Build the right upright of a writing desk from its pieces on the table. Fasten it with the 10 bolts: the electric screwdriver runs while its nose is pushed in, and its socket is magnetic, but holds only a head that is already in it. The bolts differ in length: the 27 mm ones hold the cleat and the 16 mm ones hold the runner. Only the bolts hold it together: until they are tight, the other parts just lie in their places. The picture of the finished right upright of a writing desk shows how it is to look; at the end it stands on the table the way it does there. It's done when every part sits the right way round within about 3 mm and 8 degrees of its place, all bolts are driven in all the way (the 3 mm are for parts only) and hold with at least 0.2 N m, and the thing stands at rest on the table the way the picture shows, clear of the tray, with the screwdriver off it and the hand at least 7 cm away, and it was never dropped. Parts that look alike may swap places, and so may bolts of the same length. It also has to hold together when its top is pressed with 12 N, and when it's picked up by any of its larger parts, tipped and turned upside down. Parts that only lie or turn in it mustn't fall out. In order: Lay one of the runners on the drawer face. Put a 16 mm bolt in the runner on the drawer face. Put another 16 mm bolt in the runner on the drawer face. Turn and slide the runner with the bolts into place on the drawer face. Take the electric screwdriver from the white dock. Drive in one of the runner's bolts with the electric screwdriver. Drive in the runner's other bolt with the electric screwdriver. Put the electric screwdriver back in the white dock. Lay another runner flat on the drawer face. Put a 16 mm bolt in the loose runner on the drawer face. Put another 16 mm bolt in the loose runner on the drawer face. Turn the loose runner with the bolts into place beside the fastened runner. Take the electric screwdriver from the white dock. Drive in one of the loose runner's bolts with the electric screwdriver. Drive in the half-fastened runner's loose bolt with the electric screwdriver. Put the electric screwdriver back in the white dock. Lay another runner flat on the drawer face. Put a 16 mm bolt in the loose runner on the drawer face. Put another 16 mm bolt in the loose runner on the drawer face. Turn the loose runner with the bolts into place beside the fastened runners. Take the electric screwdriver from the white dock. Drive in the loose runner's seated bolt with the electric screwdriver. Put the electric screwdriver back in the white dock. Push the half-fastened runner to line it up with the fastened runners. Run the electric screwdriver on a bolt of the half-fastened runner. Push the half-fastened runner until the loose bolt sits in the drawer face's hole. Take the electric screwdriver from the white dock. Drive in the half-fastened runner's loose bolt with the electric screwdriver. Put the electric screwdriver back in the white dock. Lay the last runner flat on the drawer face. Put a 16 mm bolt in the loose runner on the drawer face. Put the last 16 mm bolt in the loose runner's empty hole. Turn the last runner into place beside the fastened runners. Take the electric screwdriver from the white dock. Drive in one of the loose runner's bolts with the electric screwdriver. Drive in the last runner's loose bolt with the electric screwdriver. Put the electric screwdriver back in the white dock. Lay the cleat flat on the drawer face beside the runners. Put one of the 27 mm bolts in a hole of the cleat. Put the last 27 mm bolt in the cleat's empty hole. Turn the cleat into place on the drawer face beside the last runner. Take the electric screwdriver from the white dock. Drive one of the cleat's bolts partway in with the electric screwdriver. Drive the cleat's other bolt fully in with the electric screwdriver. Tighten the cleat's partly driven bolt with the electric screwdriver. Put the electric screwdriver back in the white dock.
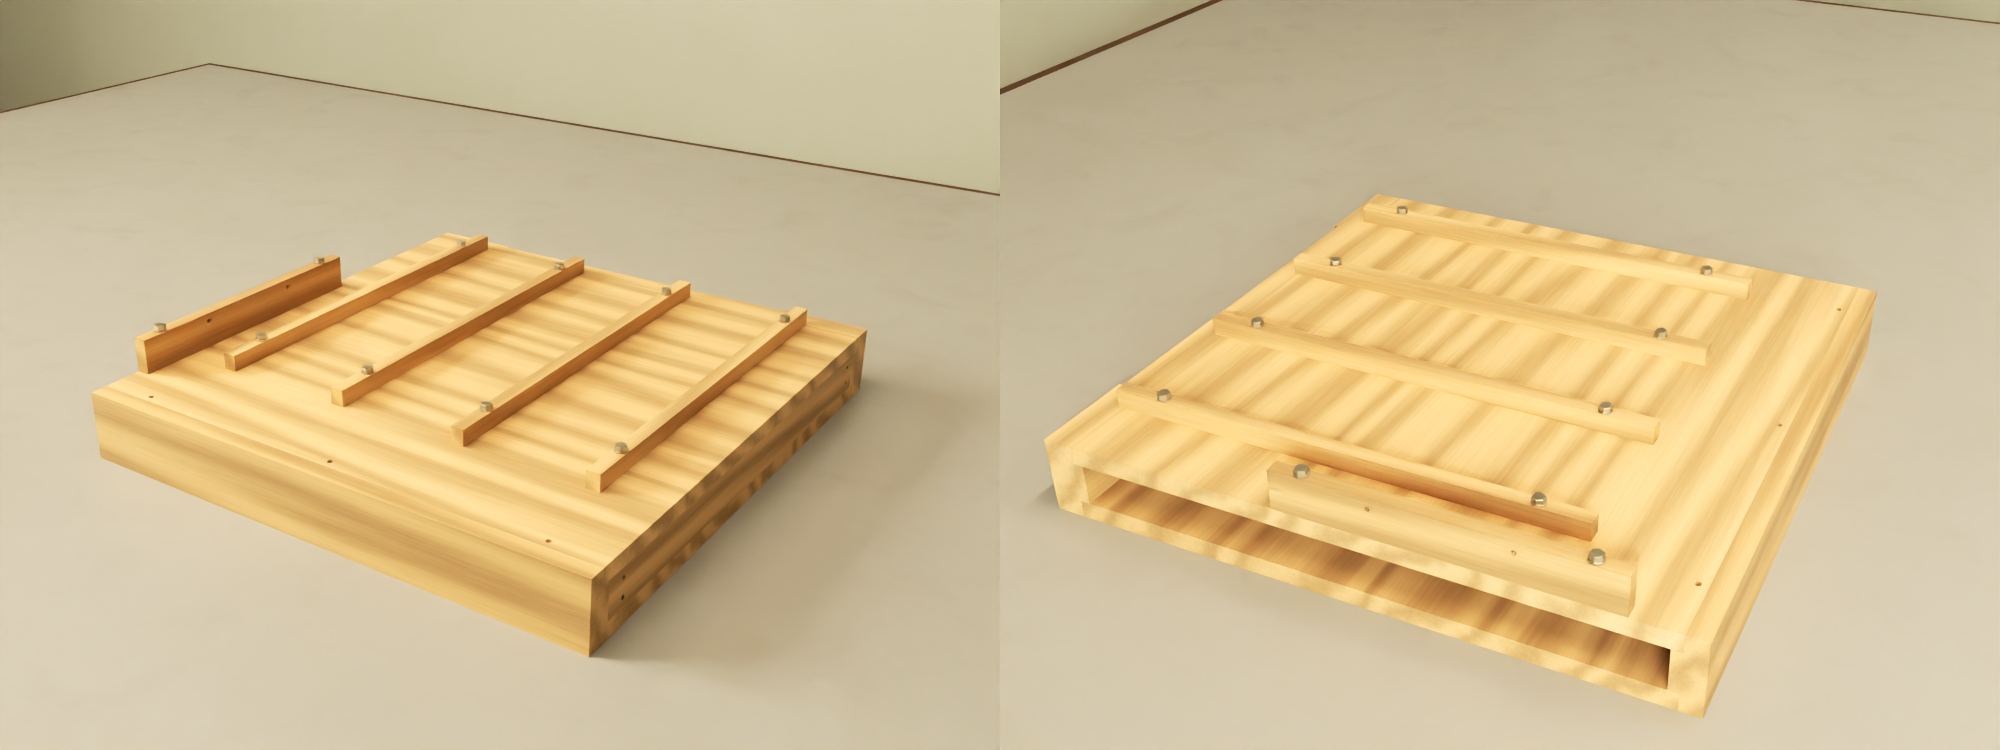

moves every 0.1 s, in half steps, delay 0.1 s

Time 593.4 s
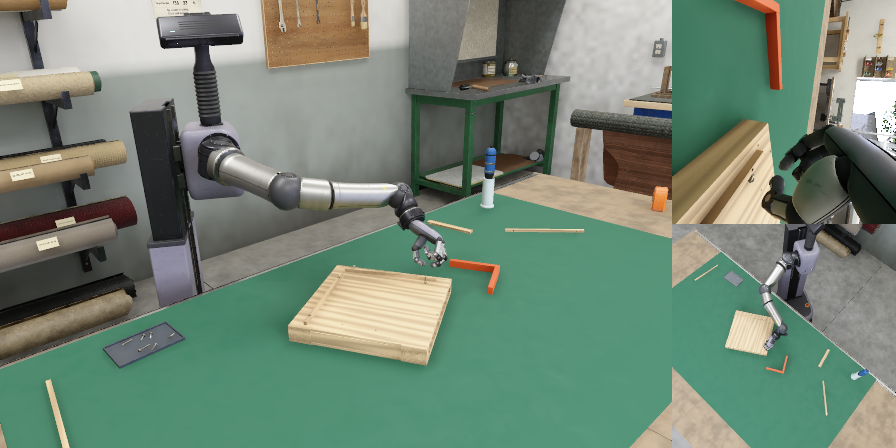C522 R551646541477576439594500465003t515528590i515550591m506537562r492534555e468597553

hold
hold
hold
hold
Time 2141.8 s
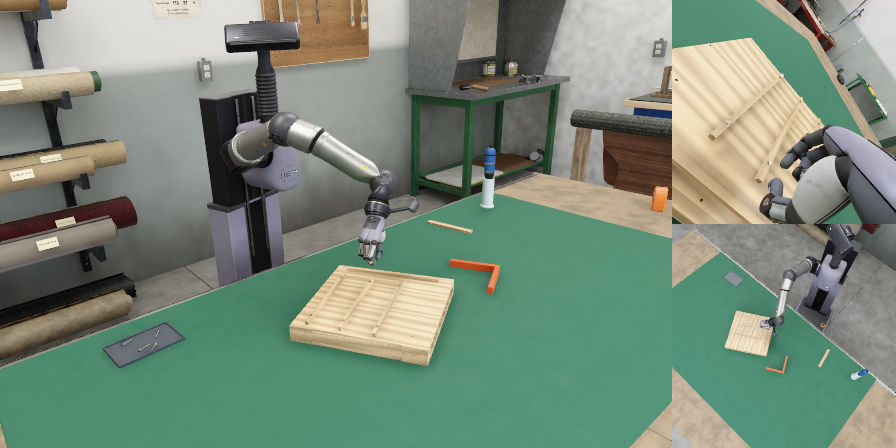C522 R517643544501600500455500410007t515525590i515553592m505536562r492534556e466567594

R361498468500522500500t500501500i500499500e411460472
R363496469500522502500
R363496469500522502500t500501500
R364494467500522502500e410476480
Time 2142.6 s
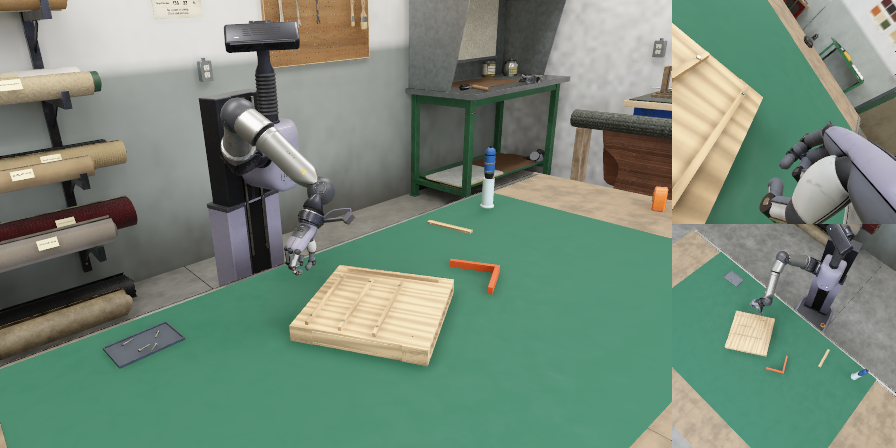C522 R474642532501600500436501423006t515526591i515553592m505536562r492534556e438556586

R360504464500522502500i500499500
R360502464500522502500
R362500464500522502500e419506500
R364498467500520502500
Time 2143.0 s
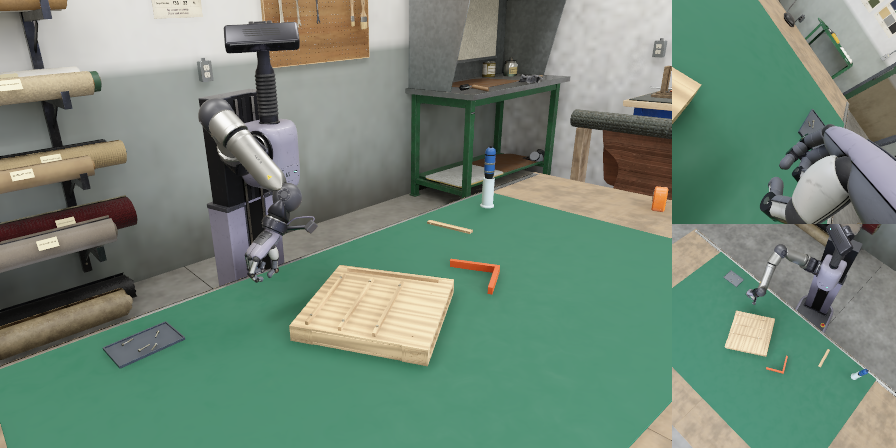C522 R451643526501600500427501431005t515527591i515552592m505536562r492534556e424556586

R364496467500520500500
R366498467500522500500t500501500
R366500467500522502500t500499500e474496508
R364500467500522502500t500502499i500497499r500500499e499490508
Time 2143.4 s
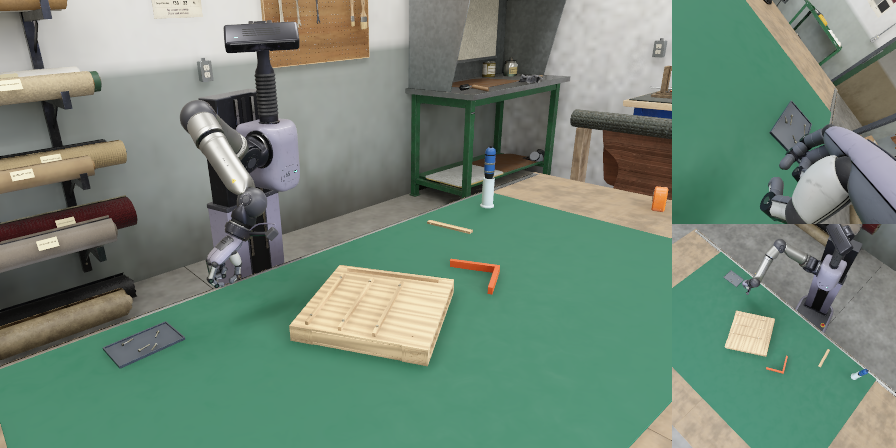C522 R430643520501600500420501440005t515527590i515552592m505536562r492534556e412556586

R364498465500522502500t500501500i500499500r500500499e515490504
R362496462500522502500r500499500e513500496
R360496462498520502500t500499500r500500501e502514490
R362504462498520502500t500500501
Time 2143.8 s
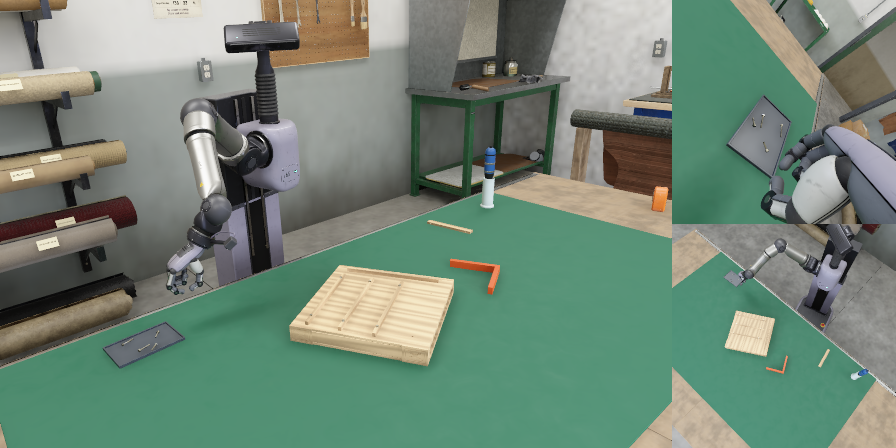C522 R408643514501600501413501450003t515528590i515551592m505536562r492533555e412555587

R373520468498518500500t500501500
R404552477498514500500t500501500
R441582487500510502500
R471588493500506502500
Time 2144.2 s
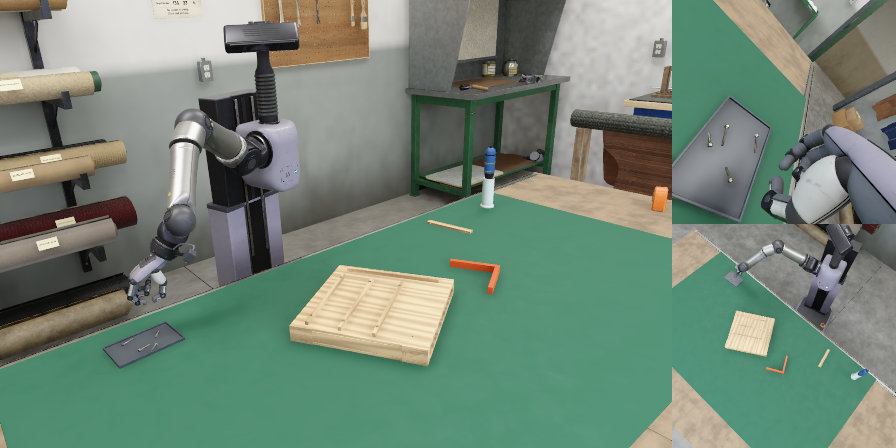C522 R389648509501600500409501458003t515528591i515551592m505536562r492534556e409561584

R488576498
R496548501
hold
hold
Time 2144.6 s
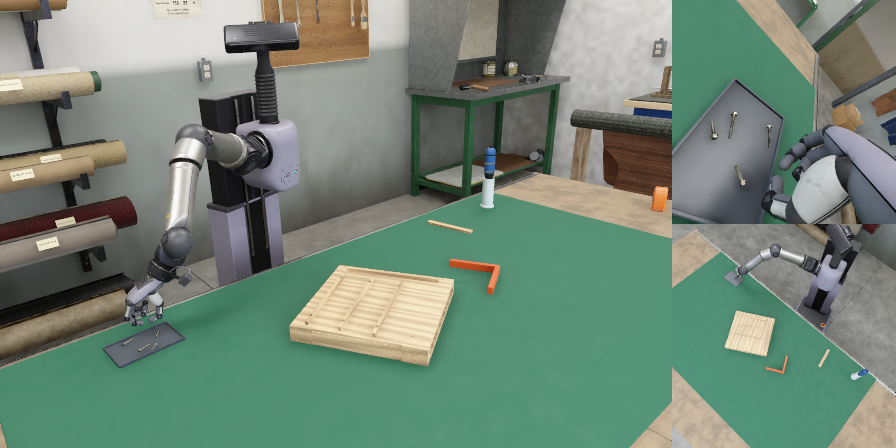C522 R387659508500600500408500460003t515528590i515551592m505536562r492534556e409570580

hold
hold
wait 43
Re519500495
Re546498491
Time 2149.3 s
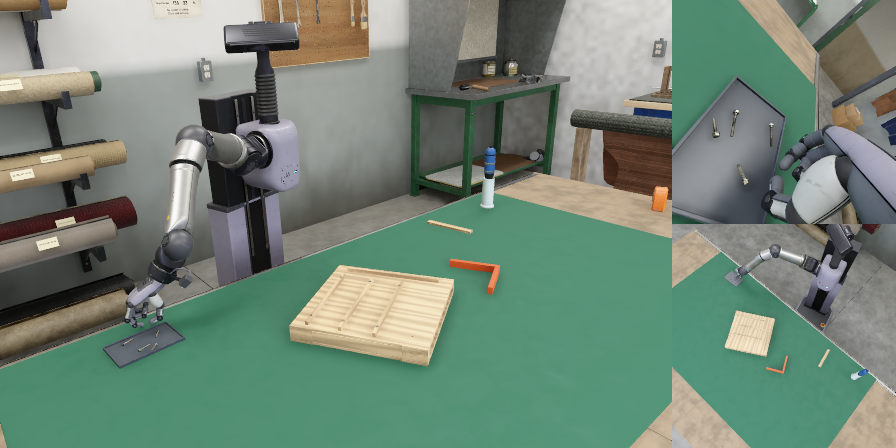C522 R387660508500600500408500460003t515528590i515551592m505536562r492534556e409571580

Re567498488
Re575504489
R502498500e573510489
Re568514490
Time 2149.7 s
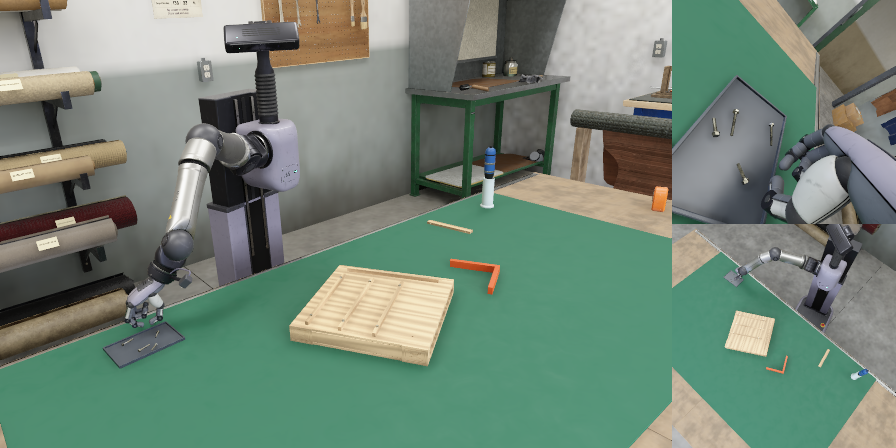C522 R387660508500600500408500460003t515528590i515551592m505536562r492534556e417570578

Re564518492
Re560522493
Re557526495
Re553528496
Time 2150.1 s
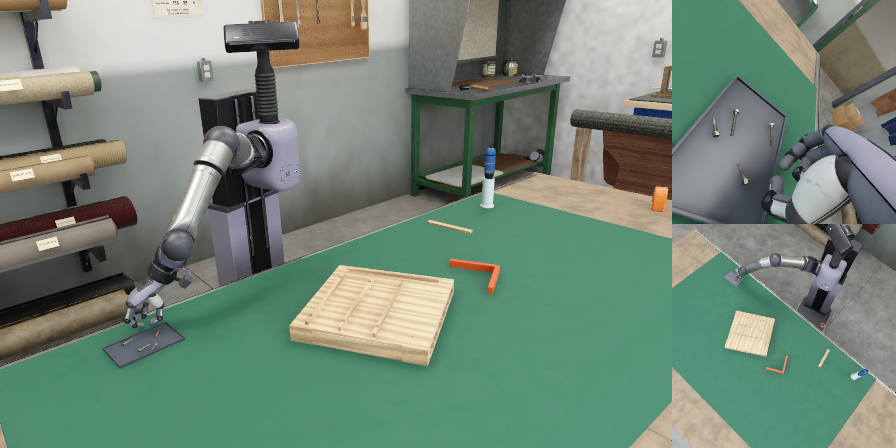C522 R387660508500600500408500460003t515528590i515551592m505536562r492534556e428572577

Re549532498
Re547534499
Re545536499
Re545540499
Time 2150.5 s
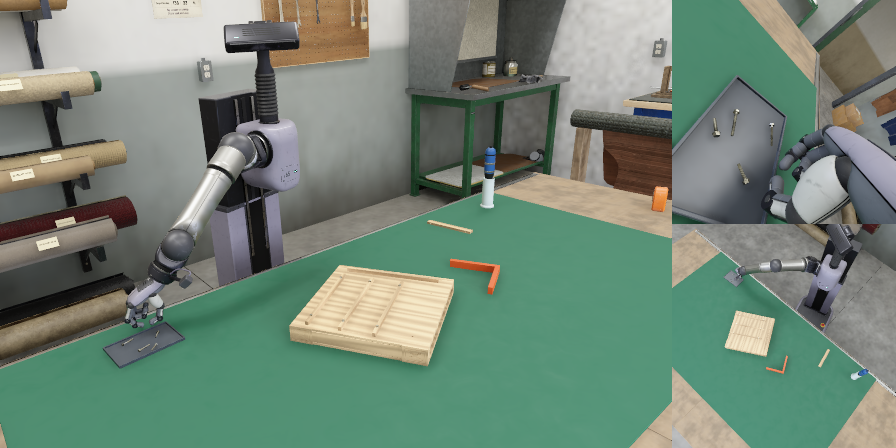C522 R387660508500600500408500460003t515528590i515551592m505536562r492534556e436577577

Re542544501
Re540550502
Re538554504
Re532550503
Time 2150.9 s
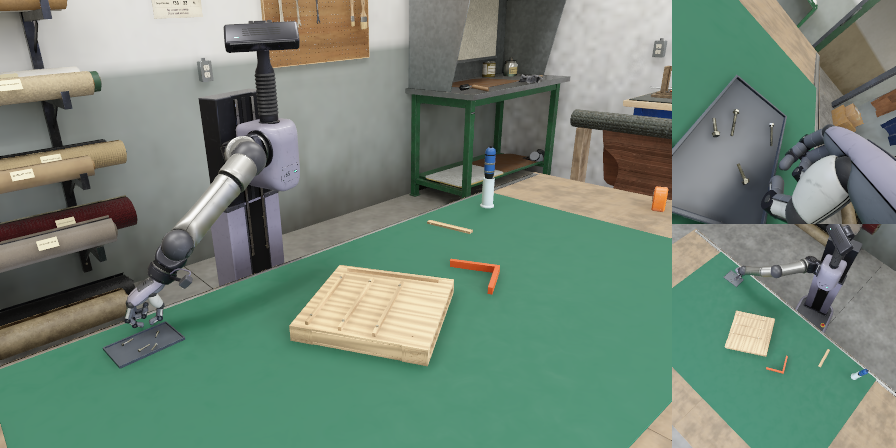C522 R387660508500600500408500460003t515528590i515551592m505536562r492534556e443583577

hold
hold
hold
hold
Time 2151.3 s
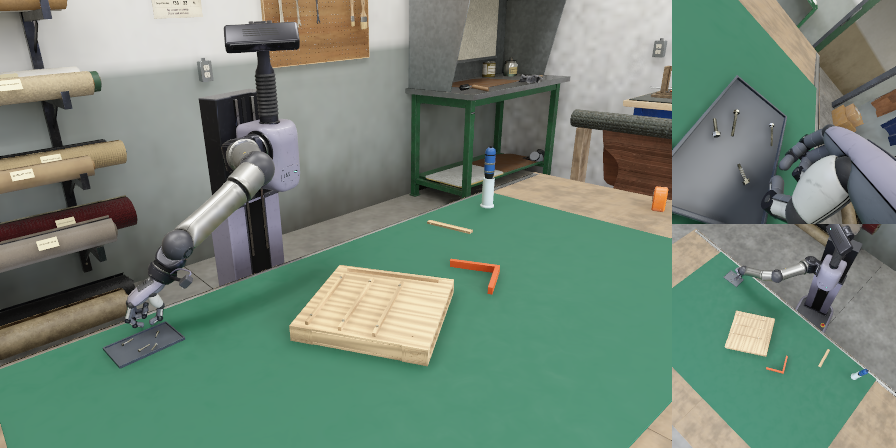C522 R387660508500600500409500460003t515528590i515551592m505536562r492534556e447589577

hold
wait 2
R500492502
R502470500
R502442498500498500500
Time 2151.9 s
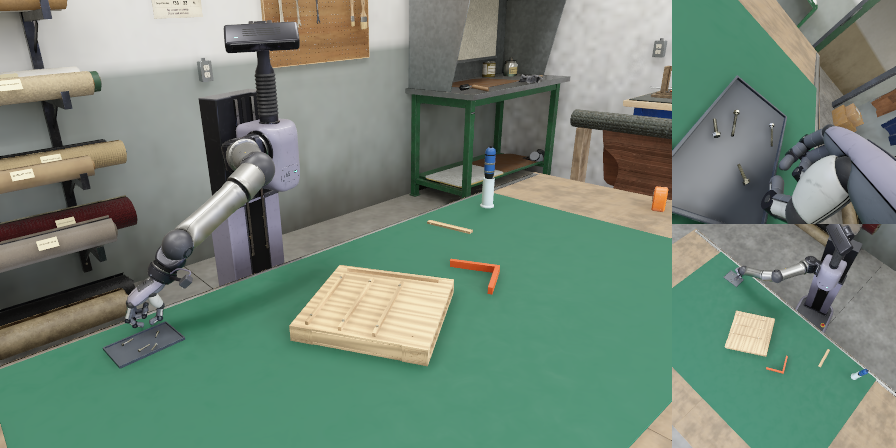C522 R387660508500600500408500460003t515528590i515551592m505536562r492534556e448589577

R507416505500488500500
R512404512500474500500
R517418521500456500500
R522444526500442500500
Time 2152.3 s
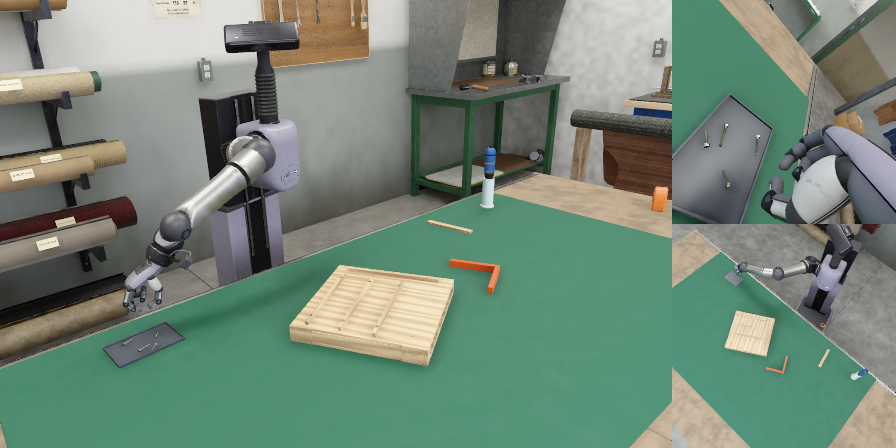C522 R388648509500600500412500453003t515528590i515551592m505536562r492534556e449581579

R526470530500434500500
R530486531500430500500
R530492531500430500500
R532494531500428500500
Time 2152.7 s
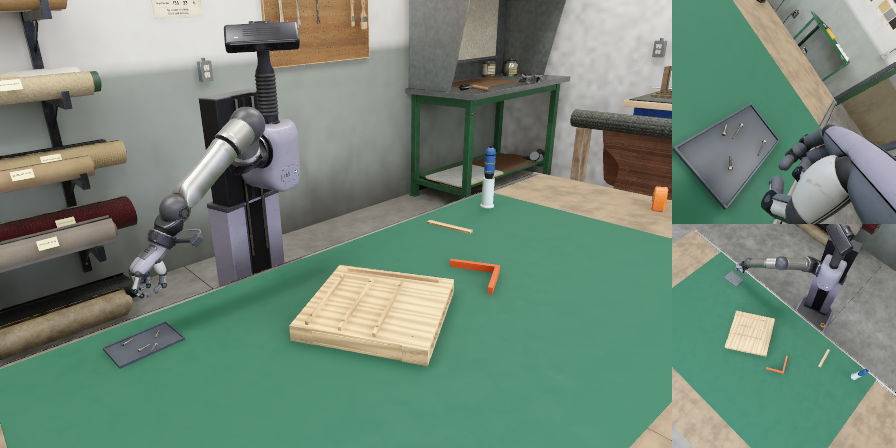C522 R392643513500600500434500425003t515528590i515551592m505536562r492534556e443562584

R534496532500428500500
R534496530500426500500
R534498530500426500500
R534498528500428500500
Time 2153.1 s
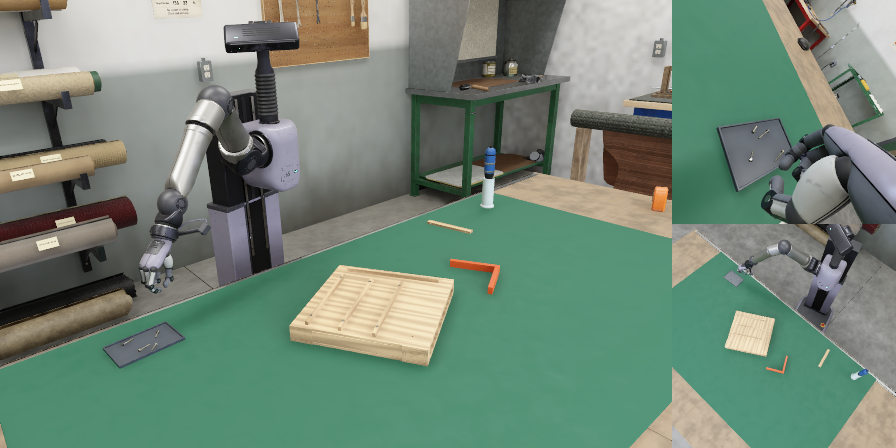C522 R397642518500600501467500406003t515528590i515551592m505536562r492534556e423548591

R529498525500442500500e416492529
R523496520498454500500e459496516
R520496515498464500500
R517496511498468500500e497498504
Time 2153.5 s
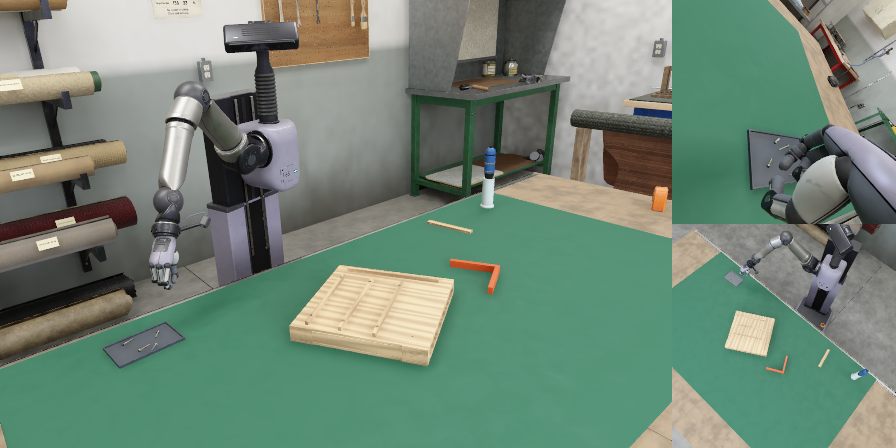C522 R401642522500600501497501400003t515528590i515551592m505536562r492534556e407546597

R513496510498470500500e502500502
R516496515498464500500e502500500
R521496520500450500500e504500499
R527496524500438500500e509500495
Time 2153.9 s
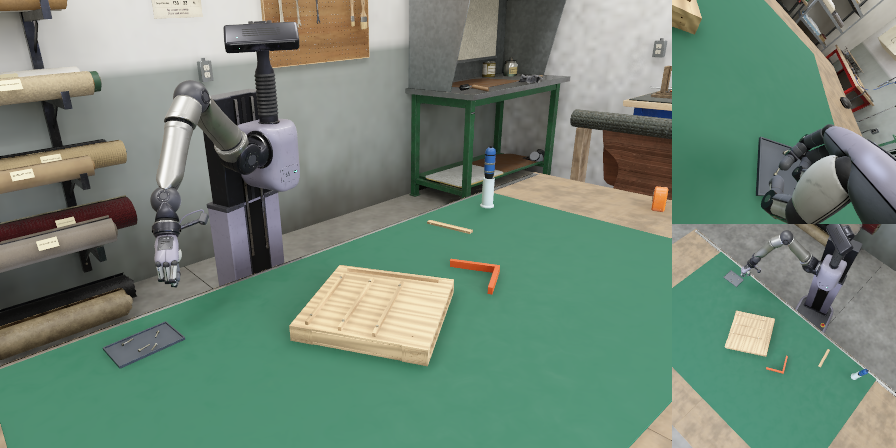C522 R403642523500600500515500401003t515528590i515551592m505536562r492534556e406545598

R528498527500432500500e520504489
R530496527500430500500e529506484
R530496527500428500500e536510479
R532496527500428500500e538512476
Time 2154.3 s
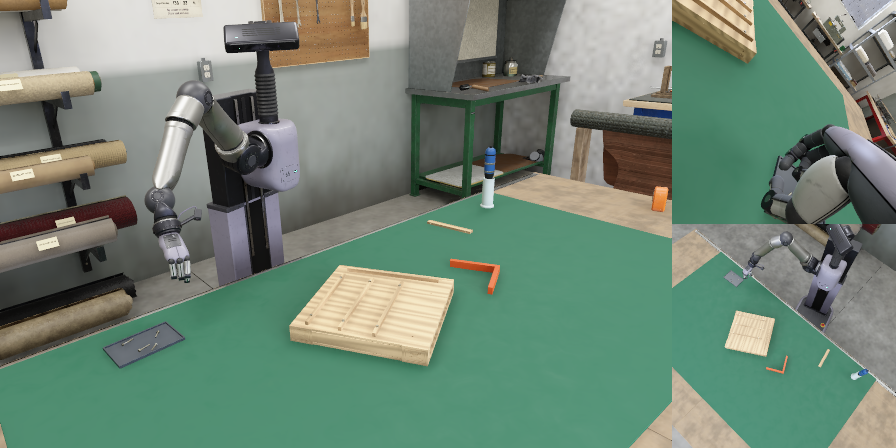C522 R407641527500600500549500413003t515528590i515551592m505536562r492534556e409545597

R532496529500428500500e541516472
R530496529500428500500e543520472
R530496529500428500500e539522472
R528498529500430498500
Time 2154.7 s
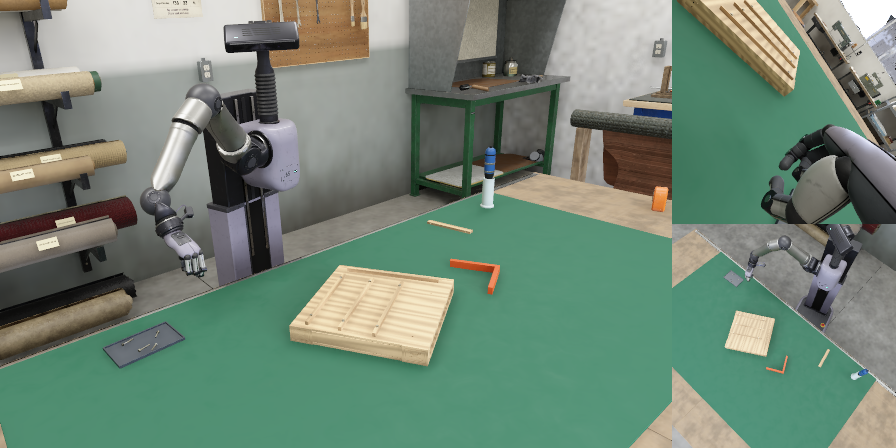C522 R412641532499600500579500439003t515528590i515551592m505536562r492534556e415547593

R526498526500434498500
R521498521500450498500
R512498514500470500500
R507498509
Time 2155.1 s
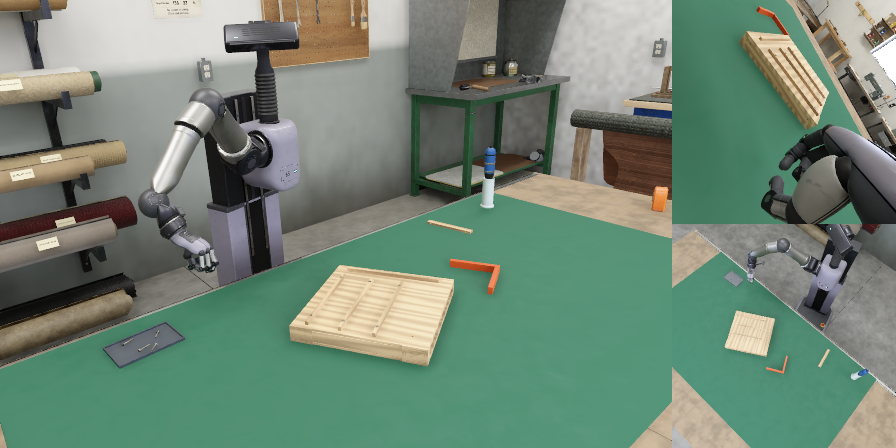C522 R416641535500600500595500468003t515528590i515551592m505536562r492534556e418550590

hold
hold
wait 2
B500498500
B499492500
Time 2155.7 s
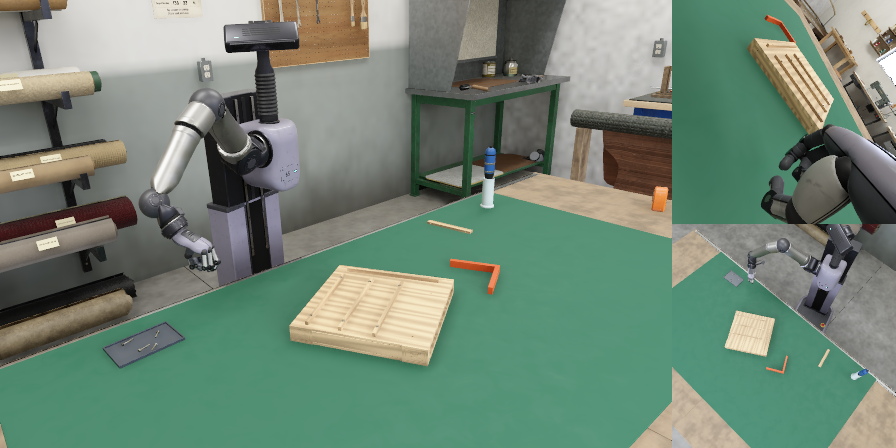C522 R416641536500600500596500472003t515528590i515551592m505536562r492534556e418550590

B498481500
B497469500
B496459500
B494450499
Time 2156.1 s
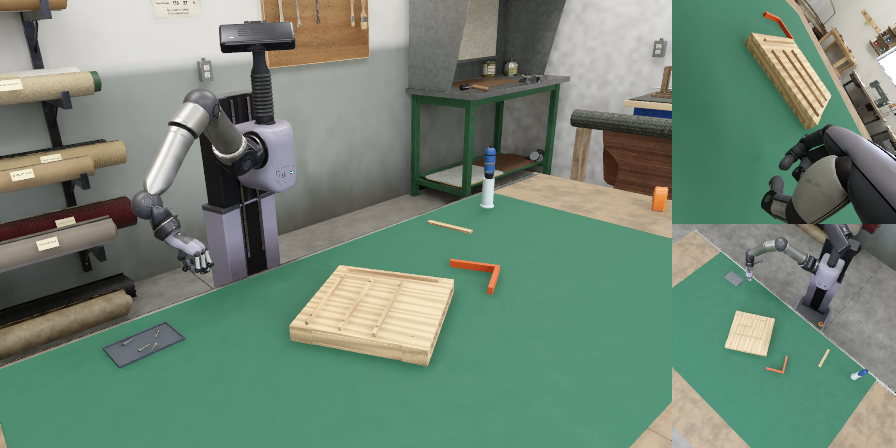C522 R411640531500600499596500472003t515528590i515551592m505536562r492534556e412550585

B493443499
B493439500
B494436500
B493435499
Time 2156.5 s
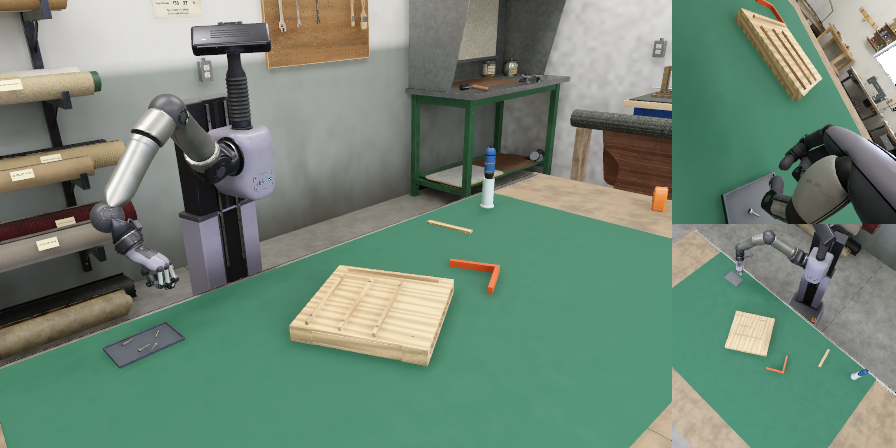C522 R394641513500600500596500471003t515528590i515551592m505536562r492534556e396550567

B493435499
B493439500
B494444500
B495452500
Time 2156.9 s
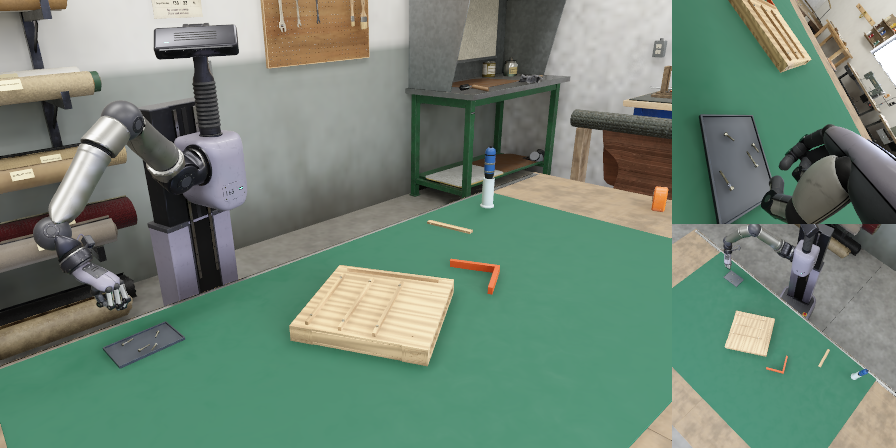C522 R375641492500600500596500471003t515528590i515551592m505536562r492534556e377550547

B496460500
B497470500
B498481499
hold
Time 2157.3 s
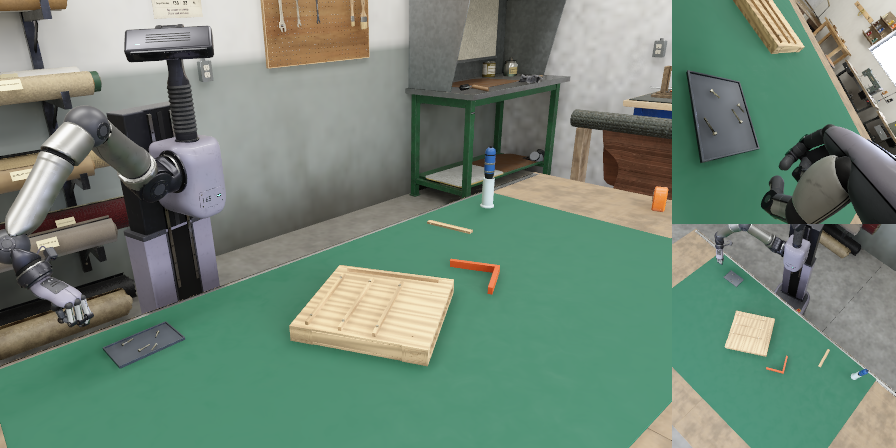C522 R363641478500600500596500471003t515528590i515551592m505536562r492534556e365549533

hold
hold
hold
hold
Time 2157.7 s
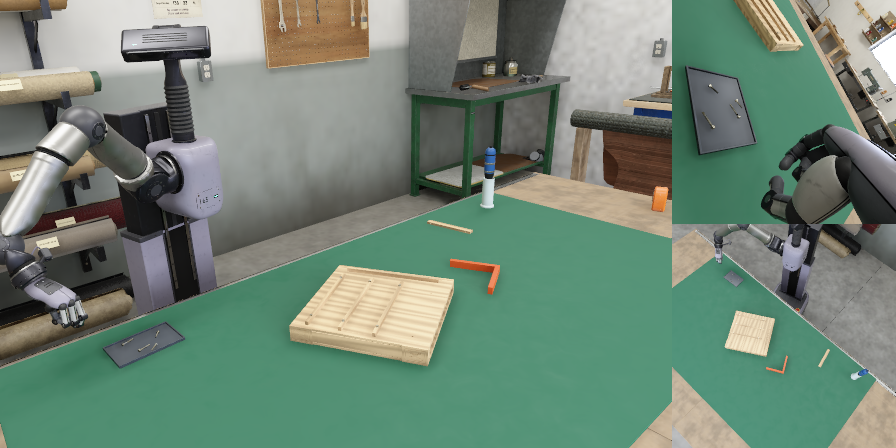C522 R362640478500600499596500471003t515528590i515551592m505536562r492534556e364549532

hold
hold
hold
hold
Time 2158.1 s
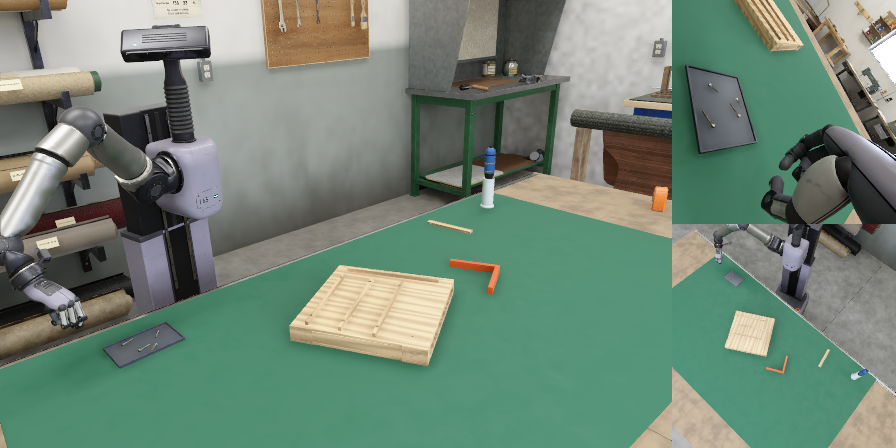C522 R362641477500600500596500471003t515528590i515551592m505536562r492534556e364550532

hold
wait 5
Re519506493
Re545514485
Re568526476
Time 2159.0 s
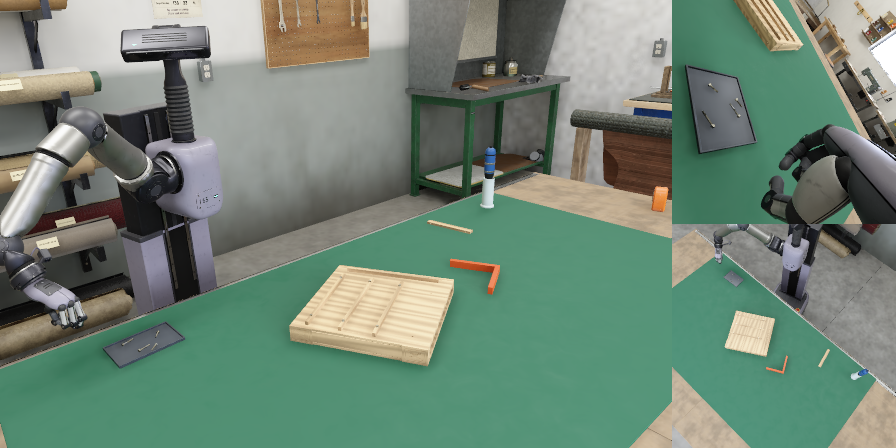C522 R362641477500600500596500471003t515528590i515551592m505536562r492534556e364550532

Re581536474
Re583546472
Re583554472
Re579562473
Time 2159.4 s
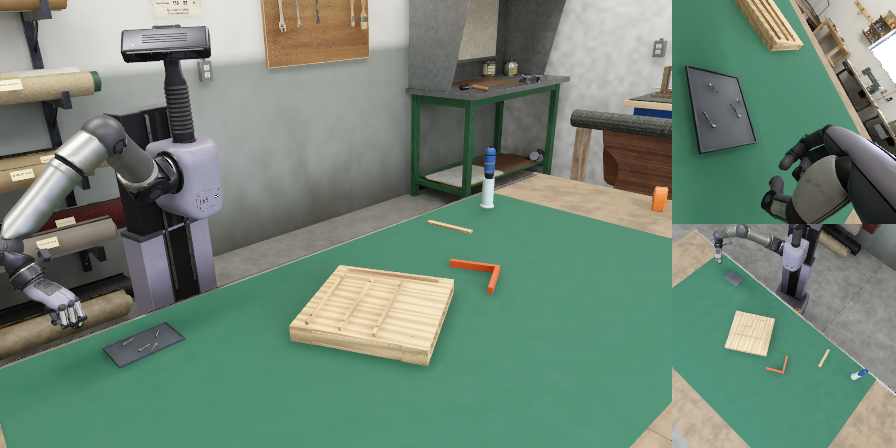C522 R362641477500600500596500471003t515528590i515551592m505536562r492534556e376554528

Re575570475
Re568576478
Re562584479
Re553584482
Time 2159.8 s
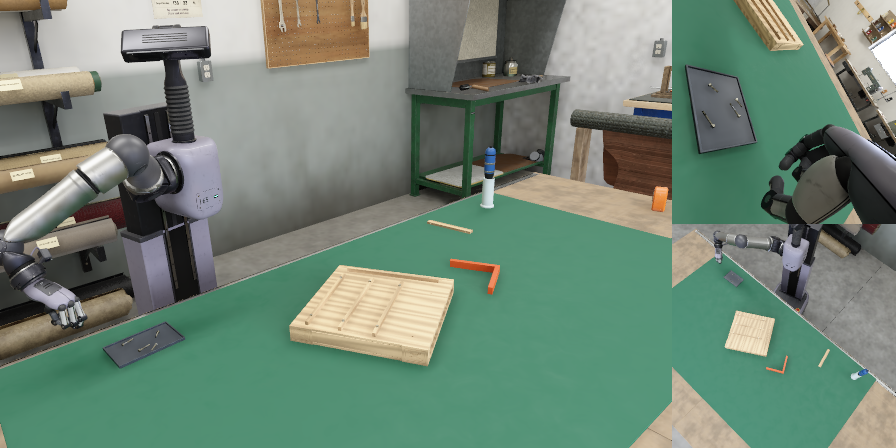C522 R362641477500600500596500471003t515528590i515551592m505536562r492534556e388564524

hold
hold
hold
hold
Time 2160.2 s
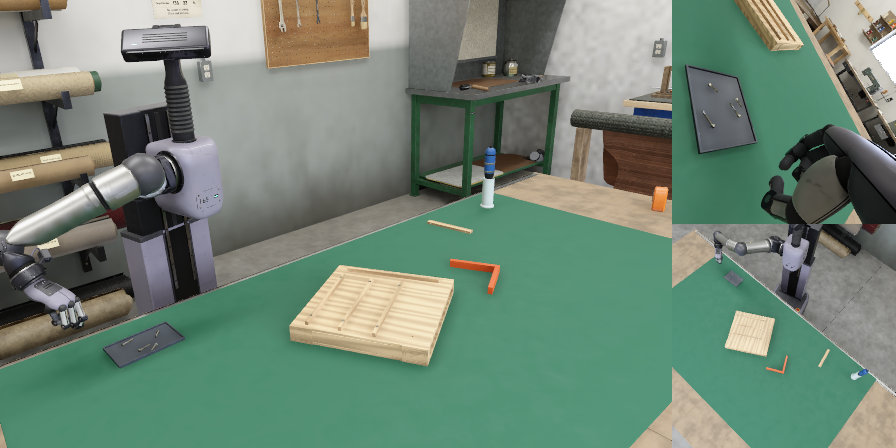C522 R362641477500600500596500471003t515528590i515551592m505536562r492534556e395574522

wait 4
R502498500
R503496496500498500500
hold
hold
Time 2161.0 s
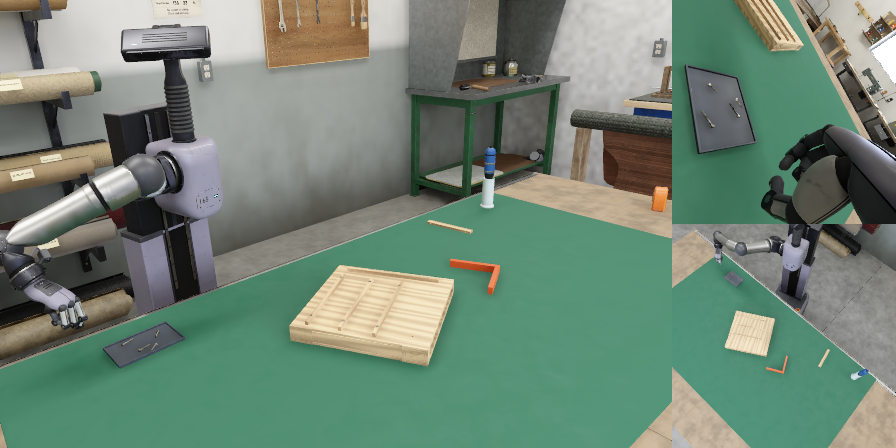C522 R362641477500600500596500472003t515528590i515551592m505536562r492534556e395575522

R500498500
hold
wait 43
Re490484502
Re475460506
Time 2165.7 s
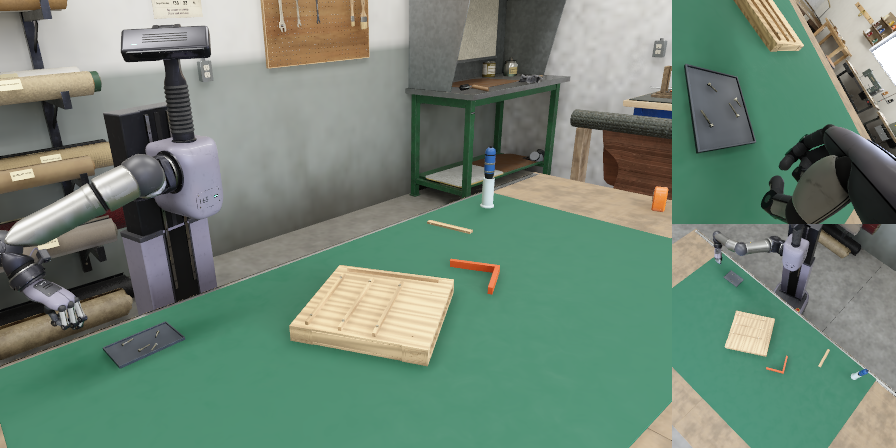C522 R362641477500600500596500472003t515528590i515551592m505536562r492534556e394575522

Re460438512
Re447428514
Re438428519
Re432432520
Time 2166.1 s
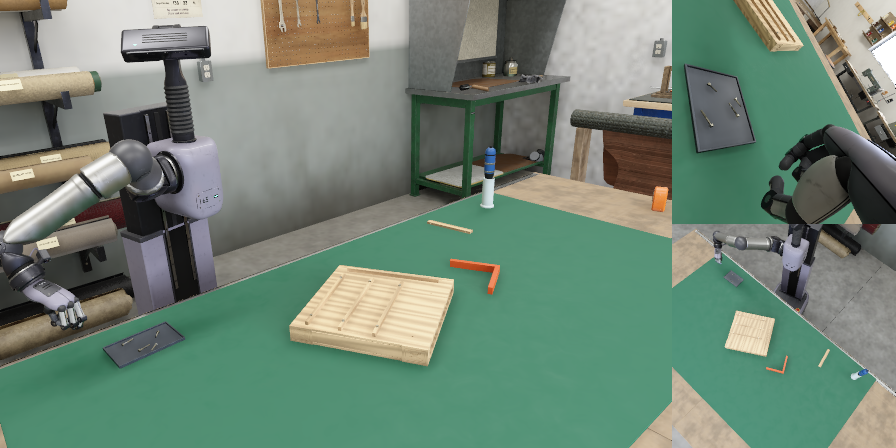C522 R362641477500600500596500472003t515528590i515551592m505536562r492534556e390567523

Re426438523
Re424444523
Re424454523
hold
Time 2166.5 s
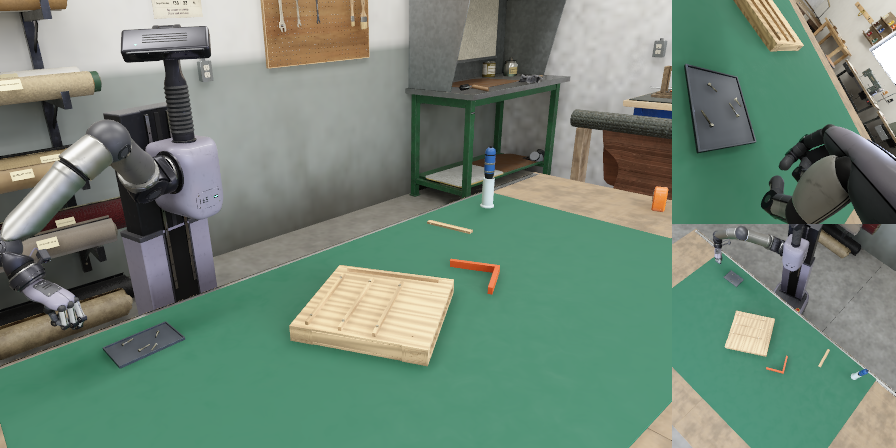C522 R362641477500600500596500472003t515528590i515551592m505536562r492534556e379557527

hold
hold
hold
hold
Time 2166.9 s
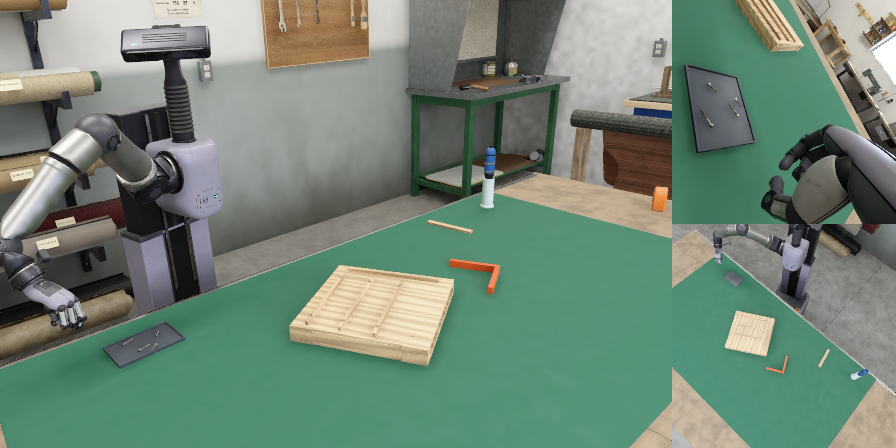C522 R362641477500600500596500472003t515528590i515551592m505536562r492534556e372553529

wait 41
E493499
E471497
E439495
E407492
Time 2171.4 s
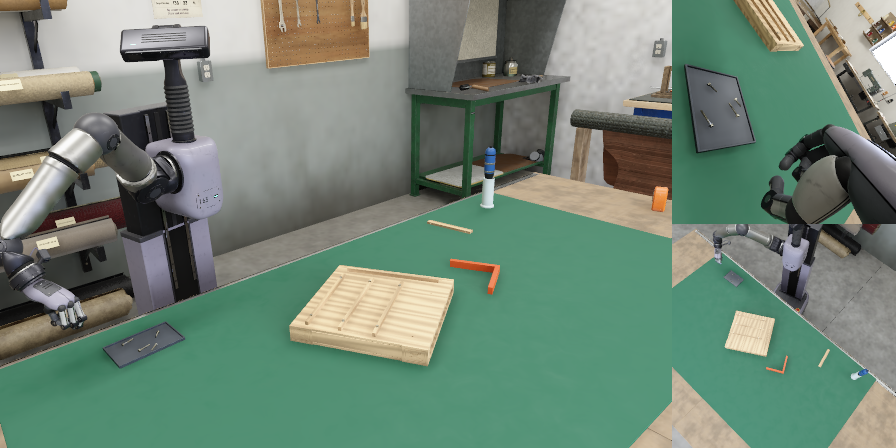C522 R362641477500600500596500472003t515528590i515551592m505536562r492534556e372553529

E387490
E385490
E401491
E433494
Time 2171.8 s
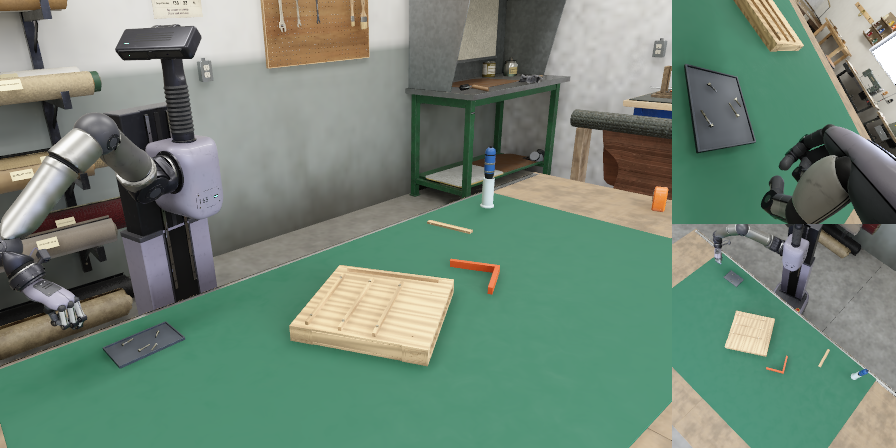C522 R362641477500600500596500472003t515528590i515551592m505536562r492534556e372553529

hold
hold
hold
hold
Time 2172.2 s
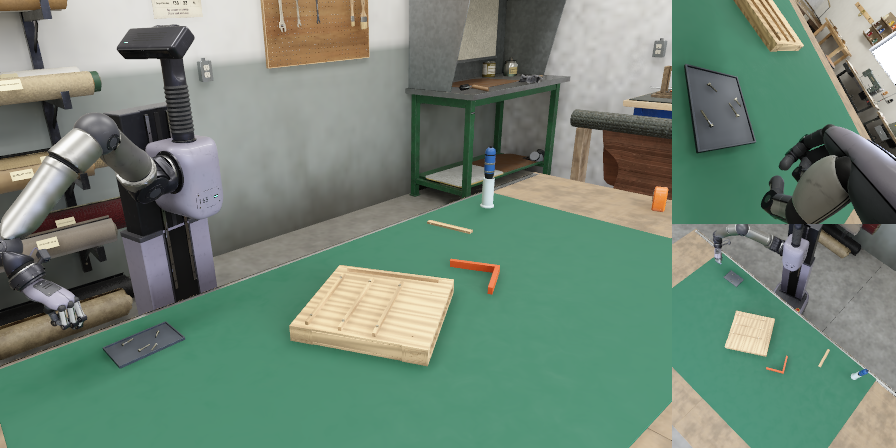C522 R362641477500600500596500472003t515528590i515551592m505536562r492534556e372553529

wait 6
R501494502
R501478502
R498456501
R498432501
